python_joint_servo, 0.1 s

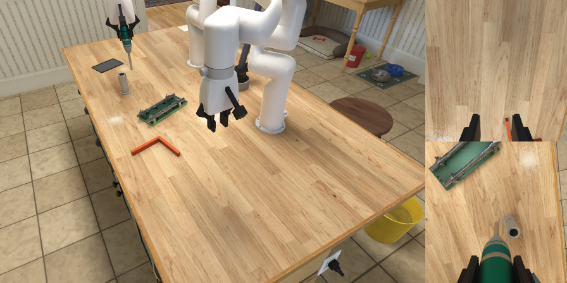R joints 3 -7 16 113 3 74 -58, 476 -177 301, 0 1 -100, 97 -23 0, 37. L joints -33 -15 7 125 2 69 67, 423 501 269, 0 0 -100, 100 7 0, 34. Camera 769 1074 771, -38 -65 -66, -87 50 0
right.servo_j([0.047, -0.131, 0.284, 1.968, 0.044, 1.294, -1.020])
right.gripper.move(0.037)
left.servo_j([-0.567, -0.260, 0.116, 2.190, 0.033, 1.207, 1.174])
left.gripper.move(0.034)

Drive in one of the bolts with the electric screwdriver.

right.servo_j([0.098, -0.173, 0.335, 2.017, 0.060, 1.287, -0.985])
right.gripper.move(0.000)
